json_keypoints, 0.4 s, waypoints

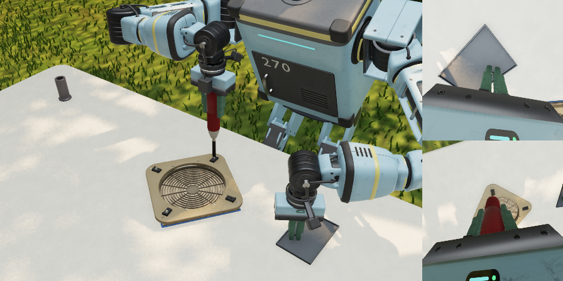R 365 -101 204, 0 -1 -100, -1 100 -1, 36. L 473 221 15, 0 0 -100, 53 -85 0, 6. Base. Camera 1142 477 837, -63 -48 -61, -59 81 -2
{"right": {"points": [365.5, -100.1, 323.5, 365.2, -128.6, 203.7, 364.7, -73.0, 203.4]}, "left": {"points": [473.1, 221.3, 135.1, 480.3, 210.1, 15.1, 466.5, 232.1, 15.1]}, "base": [0.0, 0.0, 0.000]}

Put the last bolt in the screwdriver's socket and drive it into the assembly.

{"right": {"points": [365.8, -100.5, 322.1, 365.4, -124.0, 202.2, 365.0, -78.4, 202.0]}, "left": {"points": [472.7, 221.3, 134.1, 478.3, 212.7, 14.2, 467.7, 229.6, 14.1]}}
